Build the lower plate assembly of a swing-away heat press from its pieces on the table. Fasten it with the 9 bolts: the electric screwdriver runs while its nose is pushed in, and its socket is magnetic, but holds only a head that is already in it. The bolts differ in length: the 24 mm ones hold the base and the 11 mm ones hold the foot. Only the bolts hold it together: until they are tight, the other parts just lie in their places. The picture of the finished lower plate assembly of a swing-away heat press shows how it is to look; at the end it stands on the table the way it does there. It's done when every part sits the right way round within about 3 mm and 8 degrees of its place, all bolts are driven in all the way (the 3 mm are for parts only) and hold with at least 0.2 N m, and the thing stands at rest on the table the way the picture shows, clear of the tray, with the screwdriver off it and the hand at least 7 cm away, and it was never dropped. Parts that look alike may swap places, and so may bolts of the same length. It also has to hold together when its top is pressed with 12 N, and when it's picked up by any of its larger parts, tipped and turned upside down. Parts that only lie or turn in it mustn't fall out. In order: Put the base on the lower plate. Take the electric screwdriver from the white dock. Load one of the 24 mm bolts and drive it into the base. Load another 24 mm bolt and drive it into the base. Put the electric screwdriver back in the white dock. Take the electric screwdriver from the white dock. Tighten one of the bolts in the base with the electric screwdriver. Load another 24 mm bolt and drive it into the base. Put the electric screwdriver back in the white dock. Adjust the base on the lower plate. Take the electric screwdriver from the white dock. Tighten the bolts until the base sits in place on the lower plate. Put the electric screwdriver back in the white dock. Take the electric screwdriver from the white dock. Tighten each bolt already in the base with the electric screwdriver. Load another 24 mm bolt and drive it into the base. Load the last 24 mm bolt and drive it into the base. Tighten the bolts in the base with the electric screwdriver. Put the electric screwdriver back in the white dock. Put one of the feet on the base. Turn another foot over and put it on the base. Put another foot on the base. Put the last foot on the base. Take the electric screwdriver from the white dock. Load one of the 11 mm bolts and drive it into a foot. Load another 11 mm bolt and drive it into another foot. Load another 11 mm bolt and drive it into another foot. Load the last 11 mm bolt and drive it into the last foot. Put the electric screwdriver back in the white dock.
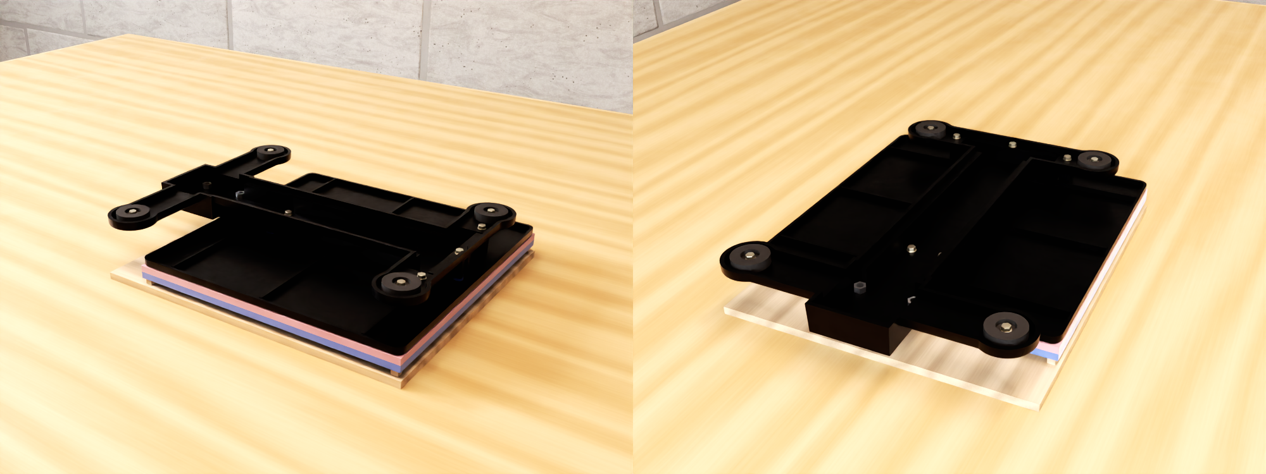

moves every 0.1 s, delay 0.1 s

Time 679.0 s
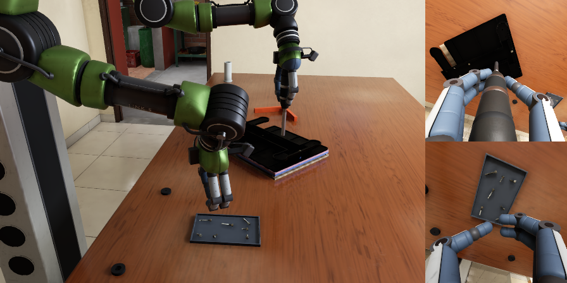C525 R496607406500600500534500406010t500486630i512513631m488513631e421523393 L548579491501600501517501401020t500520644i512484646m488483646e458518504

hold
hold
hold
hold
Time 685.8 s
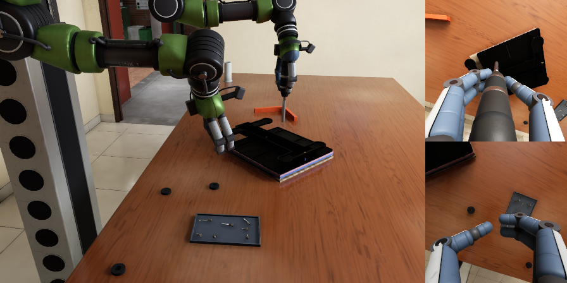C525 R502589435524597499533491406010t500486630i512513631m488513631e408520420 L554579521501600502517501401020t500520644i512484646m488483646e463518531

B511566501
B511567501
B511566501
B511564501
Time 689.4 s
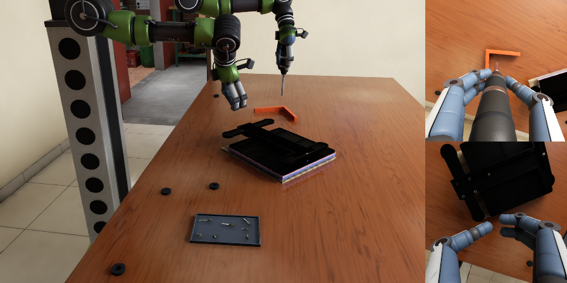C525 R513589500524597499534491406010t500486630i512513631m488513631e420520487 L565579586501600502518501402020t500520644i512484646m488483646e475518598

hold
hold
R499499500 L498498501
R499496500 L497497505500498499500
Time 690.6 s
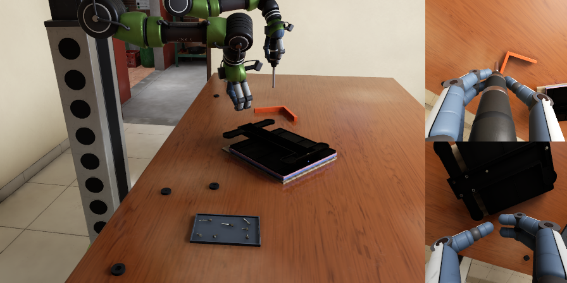C525 R517591498511599497533494406008t500487629i512512630m488512630e432522487 L556575609505600503544501410020t500520644i512484646m488483646e461521602

R508517495498501510500 L472487566502476499500
R504510497 L472488566502476499500
L472489565502476499500
L473489565501476499500
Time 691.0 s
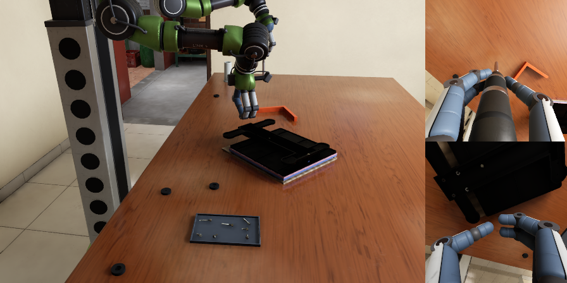C525 R519596497502600495533495406007t500487629i512512630m488512630e439523487 L547572629505600506565501424020t500520644i512484646m488483646e455522603

L473489565501476500500
L474489565501476500500
L474488566501476500500
L474489566501476500500
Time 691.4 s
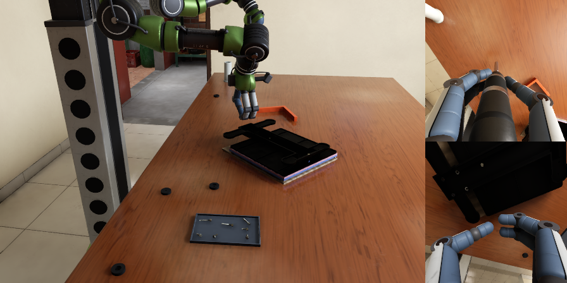C525 R519596497502600495533495406007t500487629i512512630m488512630e439523487 L539569650504600507582501443020t500520644i512484646m488483646e454522605

L473489566500477500500
L473489566500477500500
L473487566500478500500
L473486566500478501500
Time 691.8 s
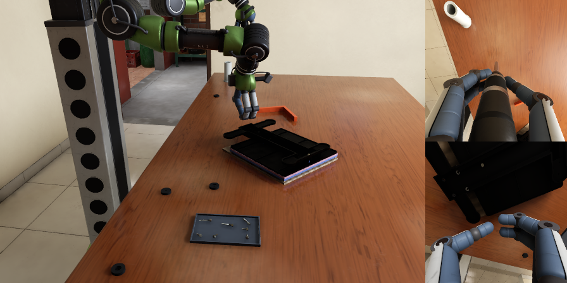C525 R519596497502600495533495406007t500487629i512512630m488512630e439523487 L531566670502600507594500465020t500520644i512484646m488483646e455521610

L473486566499479501500
R499500499 L473487565499479501500
L473488564499480501500
L474489562498481501500
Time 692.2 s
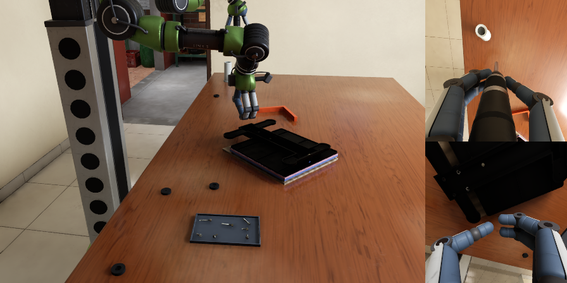C525 R519596497502600495533495406007t500487629i512512630m488512630e439523487 L523563691500600506599501487020t500520644i512484646m488483646e458519619

L476492558498483501500
L479496550498486501500
L483501540498489501500
L488506527499492501500t500470485
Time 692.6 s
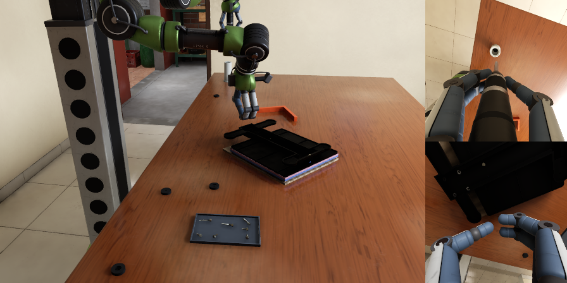C525 R519596497502600495533495406007t500487629i512512630m488512630e439523487 L517562708498600503600502504020t500520644i512484646m488483646e460516629

L492509516
L496508507
L497506502
hold
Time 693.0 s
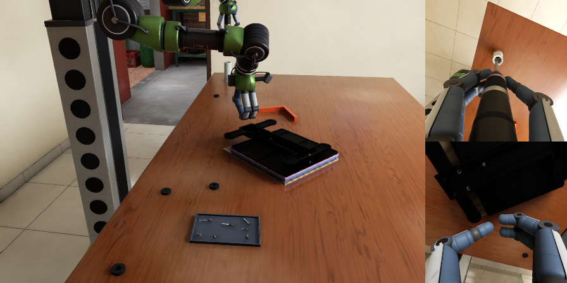C525 R519596497502600495533495406007t500487629i512512630m488512630e439523487 L515565712497600502600502508020t500520644i512484646m488483646e461514632

hold
hold
hold
L499498499
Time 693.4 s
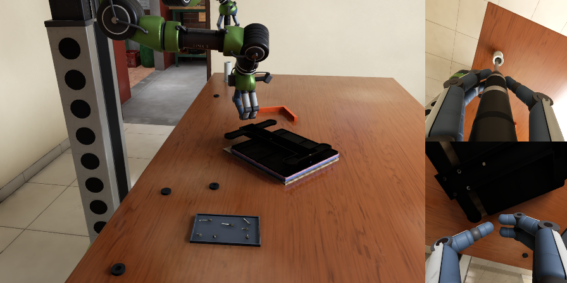C525 R519596497502600495533495406007t500487629i512512630m488512630e439523487 L515565712497600502600502508020t500520644i512484646m488483646e460515632

hold
hold
L499498499
hold
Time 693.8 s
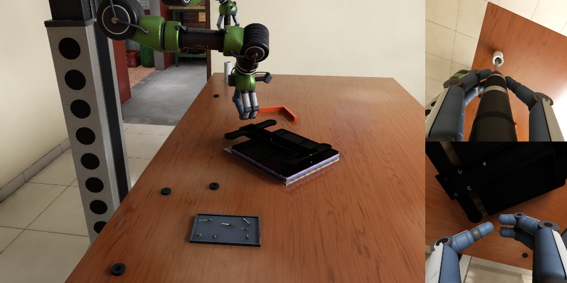C525 R519596497502600495533495406007t500487629i512512630m488512630e439523487 L515565712497600502600502508020t500520644i512484646m488483646e460515632

hold
hold
hold
hold
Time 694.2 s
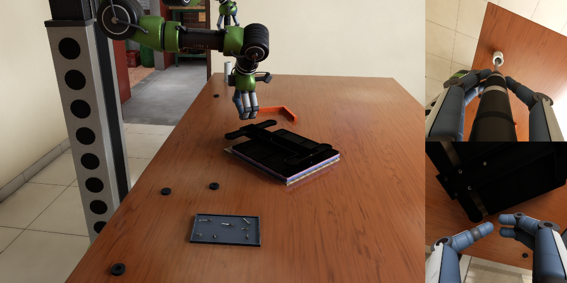C525 R519596497502600495533495406007t500487629i512512630m488512630e439523487 L515565712497600502600502508020t500520644i512484646m488483646e460515632

hold
hold
hold
hold
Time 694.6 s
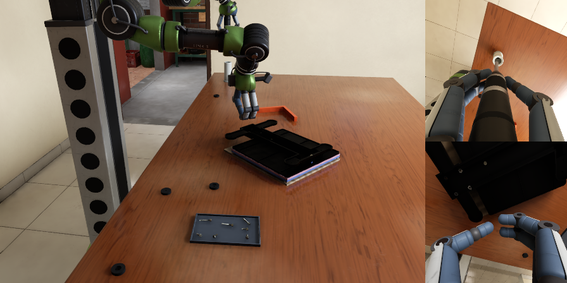C525 R519596497502600495533495406007t500487629i512512630m488512630e439523487 L515565712497600502600502508020t500520644i512484646m488483646e460515632

hold
hold
hold
hold
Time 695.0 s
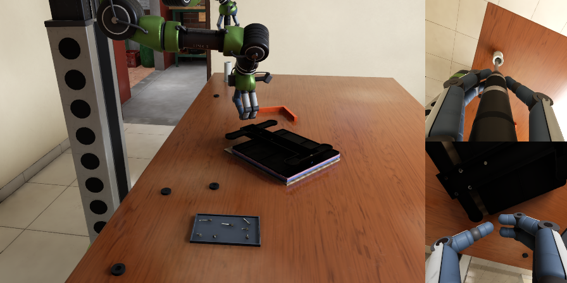C525 R519596497502600495533495406007t500487629i512512630m488512630e439523487 L515565712497600502600502508020t500520644i512484646m488483646e460515632

hold
hold
hold
hold
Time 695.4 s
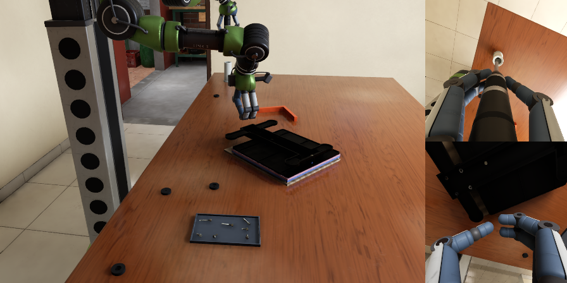C525 R519596497502600495533495406007t500487629i512512630m488512630e439523487 L515565712497600502600502508020t500520644i512484646m488483646e460515632

hold
hold
hold
hold
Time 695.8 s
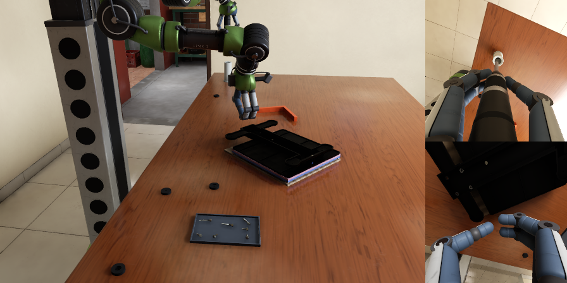C525 R519596497502600495533495406007t500487629i512512630m488512630e439523487 L515565712497600502600502508020t500520644i512484646m488483646e460515632

L499499499
L500500499
L501502499
L502505499
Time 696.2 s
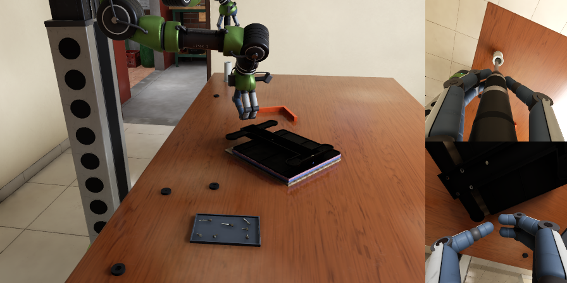C525 R519596497502600495533495406007t500487629i512512630m488512630e439523487 L515566712497600502600502508020t500520644i512484646m488483646e460515632

L502509499
L502514499
L501518500
L500523499
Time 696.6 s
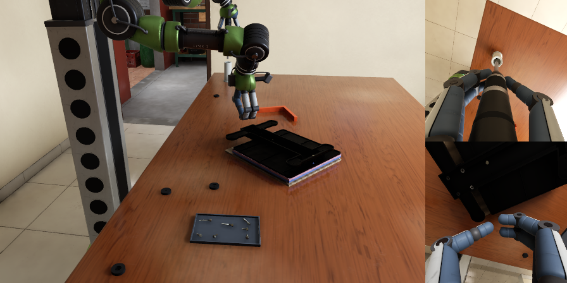C525 R519596497502600495533495406007t500487629i512512630m488512630e439523487 L516570712497600502600502508020t500520644i512484646m488483646e461514632

L500527499
L499530499
L499531499
L499532499
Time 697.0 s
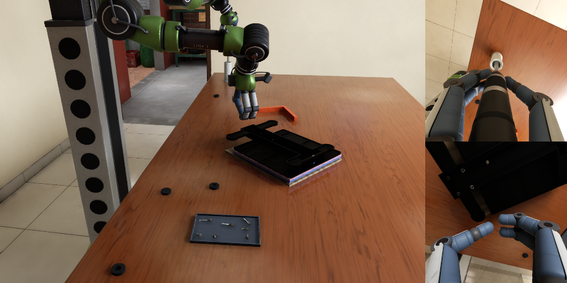C525 R519596497502600495533495406007t500487629i512512630m488512630e439523487 L516580712497600502600503508020t500520644i512484646m488483646e461514633

L499530498
L499527498
L499521499
L499514499
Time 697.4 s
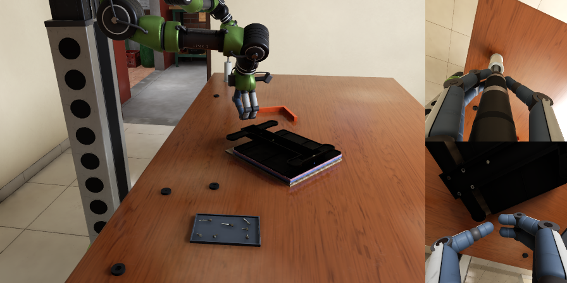C525 R519596497502600495533495406007t500487629i512512630m488512630e439523487 L516589712497600502600503508020t500520644i512484646m488483646e462513634

L499508499
hold
L499500499
hold
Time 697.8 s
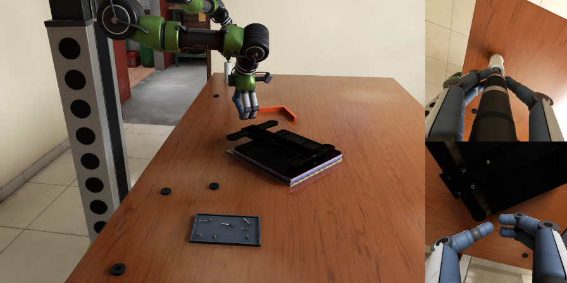C525 R519596497502600495533495406007t500487629i512512630m488512630e439523487 L516592712497600502600502508020t500520644i512484646m488483646e462513635

Lm500525489
hold
hold
hold
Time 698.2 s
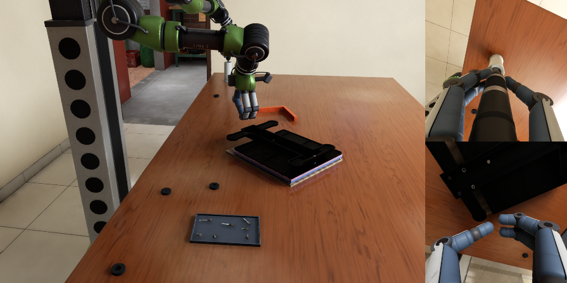C525 R519596497502600495533495406007t500487629i512512630m488512630e439523487 L516592712497600502600502508020t500520644i512484646m488483646e462513635

hold
hold
hold
hold
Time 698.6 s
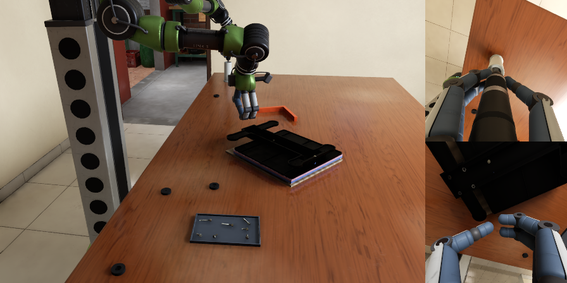C525 R519596497502600495533495406007t500487629i512512630m488512630e439523487 L516592712497600502600502508020t500520644i512484646m488483646e462513635

hold
L499499499
L499501499
L499502499
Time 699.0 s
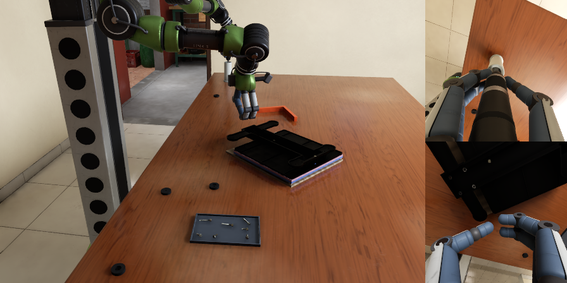C525 R519596497502600495533495406007t500487629i512512630m488512630e439523487 L516592712497600502600502508020t500520644i512484646m488483646e462513635

L499503499
L499503499
L499503499
L499503499
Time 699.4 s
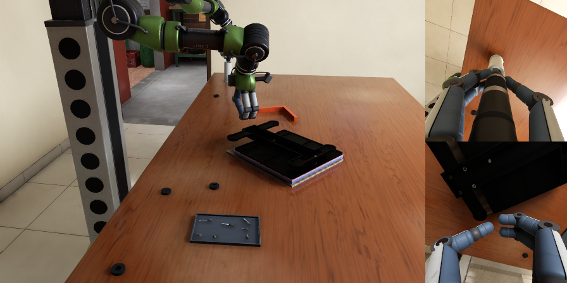C525 R519596497502600495533495406007t500487629i512512630m488512630e439523487 L516594712497600502600502508020t500520644i512484646m488483646e463512636

L499503499
L499503499
L499503499
L499503499
